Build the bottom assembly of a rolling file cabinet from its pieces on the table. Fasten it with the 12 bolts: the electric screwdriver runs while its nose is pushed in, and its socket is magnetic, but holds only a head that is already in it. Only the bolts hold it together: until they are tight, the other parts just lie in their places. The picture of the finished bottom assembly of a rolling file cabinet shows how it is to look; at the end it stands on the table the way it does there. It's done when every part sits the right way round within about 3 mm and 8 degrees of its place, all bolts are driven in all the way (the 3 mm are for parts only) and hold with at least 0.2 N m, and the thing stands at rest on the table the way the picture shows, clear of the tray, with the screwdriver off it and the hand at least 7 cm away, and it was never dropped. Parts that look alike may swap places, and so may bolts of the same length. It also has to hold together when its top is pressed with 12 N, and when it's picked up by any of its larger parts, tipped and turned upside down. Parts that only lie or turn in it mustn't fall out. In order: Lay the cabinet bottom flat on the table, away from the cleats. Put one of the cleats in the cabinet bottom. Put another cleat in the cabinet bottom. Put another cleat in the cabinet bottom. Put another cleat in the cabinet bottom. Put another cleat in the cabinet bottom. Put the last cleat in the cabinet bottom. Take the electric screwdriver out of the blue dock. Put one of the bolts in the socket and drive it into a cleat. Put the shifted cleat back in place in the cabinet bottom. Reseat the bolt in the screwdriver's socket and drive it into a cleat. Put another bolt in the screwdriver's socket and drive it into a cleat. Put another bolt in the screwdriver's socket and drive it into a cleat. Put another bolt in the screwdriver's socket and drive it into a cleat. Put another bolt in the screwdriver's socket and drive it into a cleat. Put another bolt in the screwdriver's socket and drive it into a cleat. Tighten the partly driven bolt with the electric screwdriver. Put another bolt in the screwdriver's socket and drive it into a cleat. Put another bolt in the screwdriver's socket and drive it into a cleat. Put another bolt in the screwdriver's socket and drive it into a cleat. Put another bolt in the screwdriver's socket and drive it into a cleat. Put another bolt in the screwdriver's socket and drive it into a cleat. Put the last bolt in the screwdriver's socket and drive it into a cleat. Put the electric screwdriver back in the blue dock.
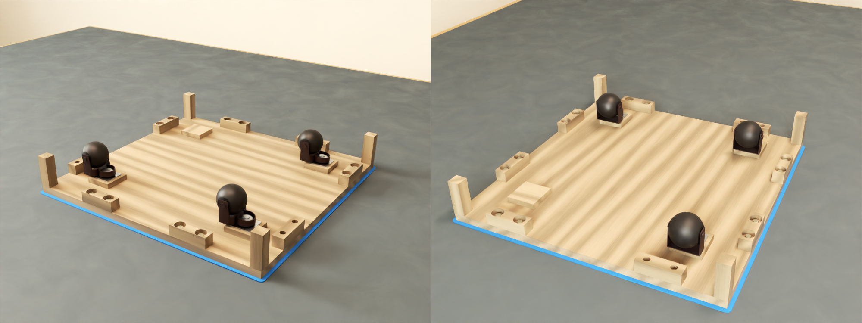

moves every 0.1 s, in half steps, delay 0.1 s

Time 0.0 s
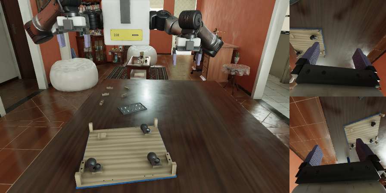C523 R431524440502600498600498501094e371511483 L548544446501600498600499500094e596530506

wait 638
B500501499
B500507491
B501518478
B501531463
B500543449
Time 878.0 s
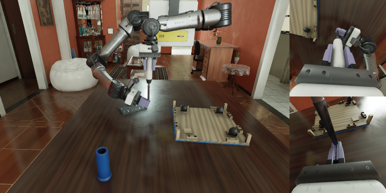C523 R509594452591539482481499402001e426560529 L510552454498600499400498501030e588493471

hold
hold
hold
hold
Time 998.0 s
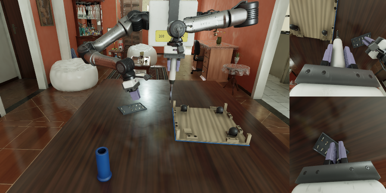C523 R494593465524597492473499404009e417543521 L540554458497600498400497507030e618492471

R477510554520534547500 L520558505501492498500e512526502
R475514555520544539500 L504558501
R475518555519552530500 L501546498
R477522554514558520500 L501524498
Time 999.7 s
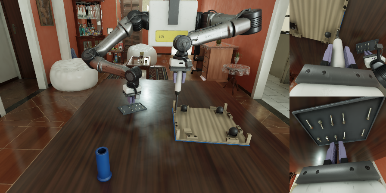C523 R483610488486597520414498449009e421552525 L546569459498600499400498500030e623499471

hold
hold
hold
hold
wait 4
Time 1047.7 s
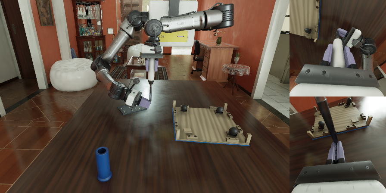C523 R510595451591537482481498402002e431567532 L512553452497600499400497498030e590494471

Re505502504 L500478500
L500472500
L500478500
hold
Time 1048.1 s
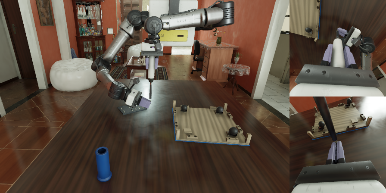C523 R510594451591536482481498402002e432567532 L512550453497600499400497498030e590492471

hold
L500498500
hold
hold
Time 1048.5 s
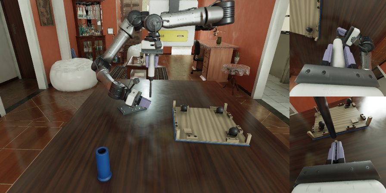C523 R510594451591536482481498402002e432567532 L512548453497600499400497498030e590491471

hold
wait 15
L500504500
L500512500
L503518499
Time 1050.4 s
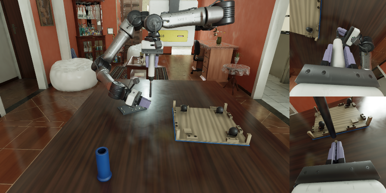C523 R510594451591536482481498402002e432567532 L512548453497600499400497498030e590491471

L503516499
L501510498
hold
hold
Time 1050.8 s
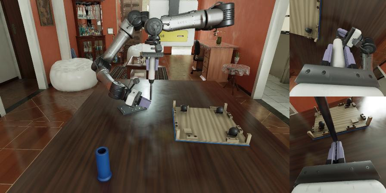C523 R510594451591536482481498402002e432567532 L513552452497600499400497498030e590493470

L500498500
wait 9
L500500500
L500502500
L500504500
L500504500
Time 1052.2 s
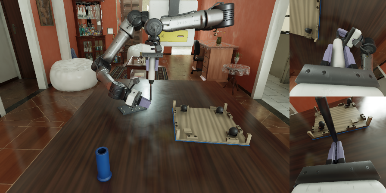C523 R510594451591536482481498402002e432567532 L512552452497600499400497498030e590493470

hold
L500502500
R498500499500496500500
R501502498500492500500
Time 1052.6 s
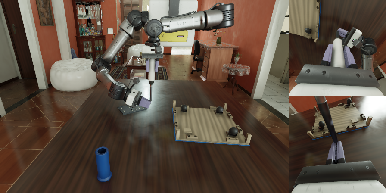C523 R510594451591536482481498402002e432567532 L512553453497600499400497498030e590494470

R501500498500490500500 L501498498
hold
R500498500500502500500
R499500502500508500500
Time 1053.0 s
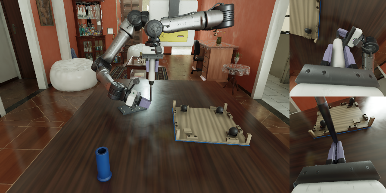C523 R510595451592536486486498401002e433567530 L513553452497600499400497498030e590494470

R499500502500512500500
R500500500500514500500
R500500500500514500500
hold
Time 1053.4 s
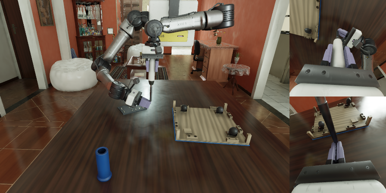C523 R510595451591537480479498402002e432567533 L513553452497600499400497498030e590494470

R500500500500500500500
R498500499500494500500
R499500497500492500500
R500500500500492500500
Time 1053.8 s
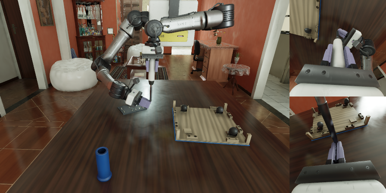C523 R510595451590536478477498403002e431567533 L512553453497600499400497498030e590494470

R500500500
hold
hold
hold
